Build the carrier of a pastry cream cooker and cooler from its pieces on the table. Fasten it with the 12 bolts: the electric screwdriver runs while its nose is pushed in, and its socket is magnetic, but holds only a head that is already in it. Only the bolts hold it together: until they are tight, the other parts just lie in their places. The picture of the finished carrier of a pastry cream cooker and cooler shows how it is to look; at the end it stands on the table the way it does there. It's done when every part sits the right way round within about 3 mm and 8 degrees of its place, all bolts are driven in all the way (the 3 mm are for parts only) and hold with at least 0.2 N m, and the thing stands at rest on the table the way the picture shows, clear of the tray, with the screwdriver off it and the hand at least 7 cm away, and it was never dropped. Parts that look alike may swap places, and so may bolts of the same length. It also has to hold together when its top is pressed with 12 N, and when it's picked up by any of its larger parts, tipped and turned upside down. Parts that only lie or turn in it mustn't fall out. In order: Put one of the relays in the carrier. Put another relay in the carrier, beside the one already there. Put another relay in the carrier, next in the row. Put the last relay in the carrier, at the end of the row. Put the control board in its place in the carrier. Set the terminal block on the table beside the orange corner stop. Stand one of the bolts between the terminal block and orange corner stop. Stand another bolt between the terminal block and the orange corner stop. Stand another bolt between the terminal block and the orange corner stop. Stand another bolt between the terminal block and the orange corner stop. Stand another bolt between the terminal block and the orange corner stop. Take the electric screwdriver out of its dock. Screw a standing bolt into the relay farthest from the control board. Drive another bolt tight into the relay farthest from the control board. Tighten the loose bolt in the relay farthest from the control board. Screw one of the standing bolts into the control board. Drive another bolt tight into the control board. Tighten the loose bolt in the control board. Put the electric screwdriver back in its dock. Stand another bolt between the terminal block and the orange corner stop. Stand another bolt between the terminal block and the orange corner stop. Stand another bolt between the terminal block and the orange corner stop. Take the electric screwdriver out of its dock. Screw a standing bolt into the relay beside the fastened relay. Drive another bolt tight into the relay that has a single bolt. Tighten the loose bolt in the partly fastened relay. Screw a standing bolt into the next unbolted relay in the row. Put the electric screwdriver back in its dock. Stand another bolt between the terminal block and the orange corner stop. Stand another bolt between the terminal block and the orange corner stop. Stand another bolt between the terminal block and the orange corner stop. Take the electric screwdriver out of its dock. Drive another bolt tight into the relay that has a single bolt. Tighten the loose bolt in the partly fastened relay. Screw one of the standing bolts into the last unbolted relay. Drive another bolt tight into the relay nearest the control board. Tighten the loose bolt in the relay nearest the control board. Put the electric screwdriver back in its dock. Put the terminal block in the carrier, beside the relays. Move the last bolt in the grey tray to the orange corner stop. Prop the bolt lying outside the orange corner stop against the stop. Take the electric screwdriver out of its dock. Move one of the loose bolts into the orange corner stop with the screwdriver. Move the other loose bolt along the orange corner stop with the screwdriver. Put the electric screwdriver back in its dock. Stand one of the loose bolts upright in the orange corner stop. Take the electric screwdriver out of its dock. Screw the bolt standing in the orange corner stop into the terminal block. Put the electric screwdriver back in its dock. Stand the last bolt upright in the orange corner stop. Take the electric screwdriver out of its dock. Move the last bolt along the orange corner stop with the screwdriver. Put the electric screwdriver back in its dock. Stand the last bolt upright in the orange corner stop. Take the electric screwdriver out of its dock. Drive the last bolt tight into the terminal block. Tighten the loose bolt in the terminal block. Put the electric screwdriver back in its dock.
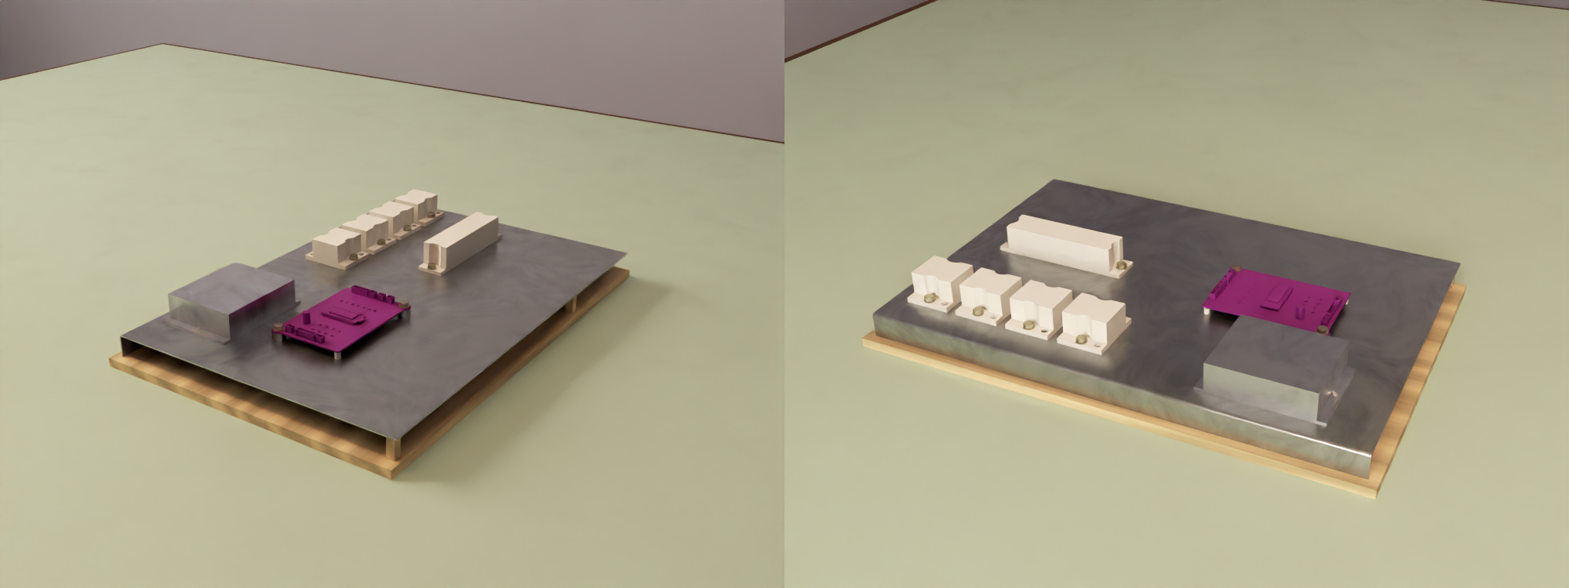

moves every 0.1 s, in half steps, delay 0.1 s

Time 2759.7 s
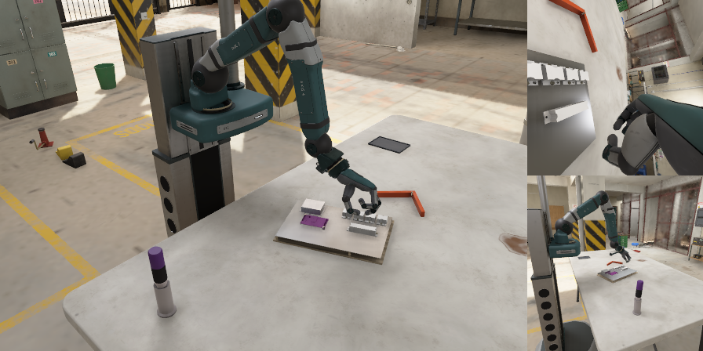C527 R562667510500584445600498498004t518533606i518560608m507544574e513537551

R414480449480500514500
R412480450480500514500
R411480453481500516500
R411482455482500517500
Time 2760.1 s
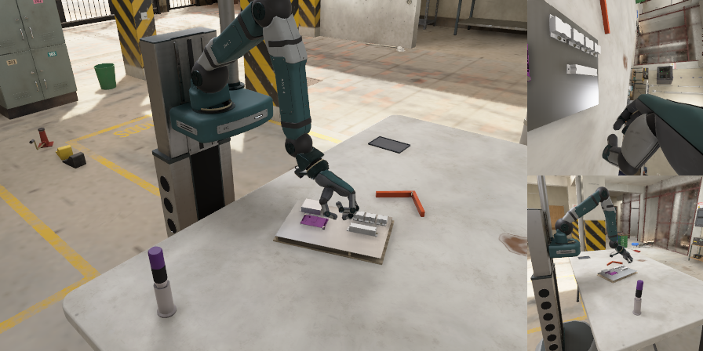C527 R542662497492573432600509498004t518533606i518560608m507544574e502532544

R408484459482502517500
R409482461482502517500
R409478461483502519500
R407476465483502519500
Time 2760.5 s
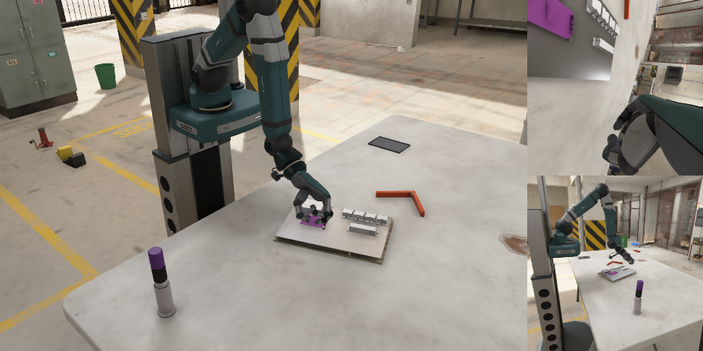C527 R525658490484564424598520496004t518533606i518560608m507544574e495529541

R403476467484502521500
R401478470484504521500
R400480476485504523500
R400480480486504524500
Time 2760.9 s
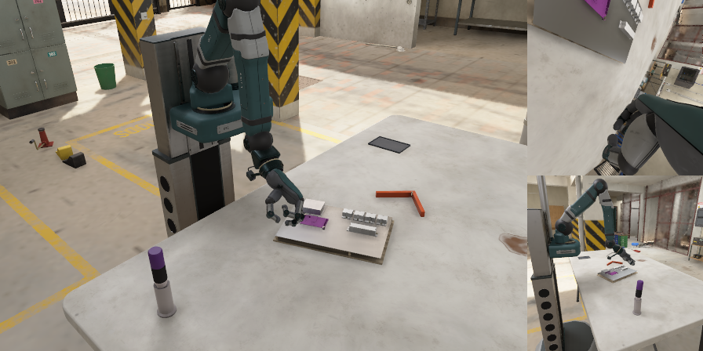C527 R505653483475551418594533492004t518533606i518560608m507544574e485526539

R403478481486504524500
R407478485488504523500
R417480489492504521500
R437484491494502517500
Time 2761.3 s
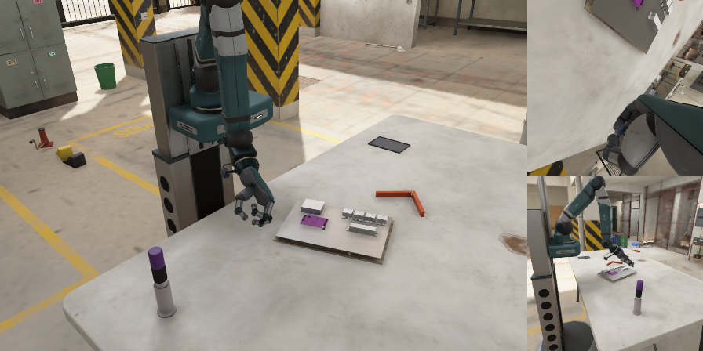C527 R484648479466538414587548486004t518533606i518560608m507544574e475523538

R455492494495502512500
R475498496497502507500
hold
R496500500
